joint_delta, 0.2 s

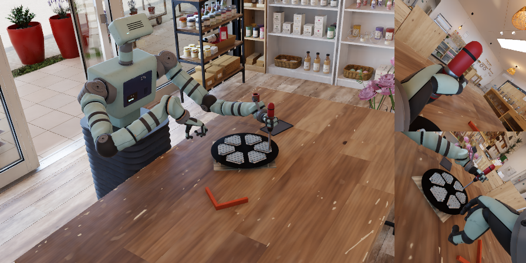R joints 67 47 -42 113 90 -89 47, 504 -59 165, 0 0 -100, 64 77 0, 18, tips 14 18 91, 14 60 92, 5 36 62. L joints 52 18 6 60 109 -50 28, 719 144 189, 17 -98 4, -99 -17 -2, 0, tips 30 -55 85, 17 -30 60, 5 -29 59. Torso joints 189. Base. Camera 1446 -1197 1007, -56 68 -48, 79 60 -7

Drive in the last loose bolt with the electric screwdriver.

R500500500500500500500501t500500500m500500500 L500497503493503498490500t498497498i502492486m500491488
